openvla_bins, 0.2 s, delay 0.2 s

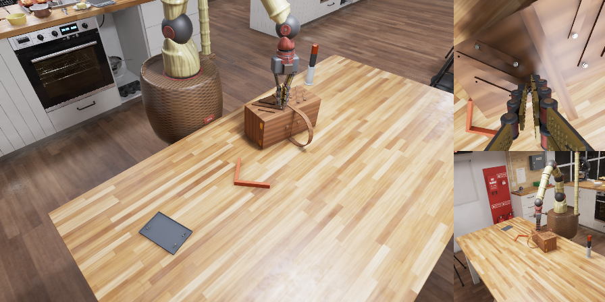R 216 -199 1163, 3 80 60, 99 -11 9, 6. Base. Camera 1587, -2 -74 -67

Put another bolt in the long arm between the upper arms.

128 129 128 128 128 128 0 128 128 128
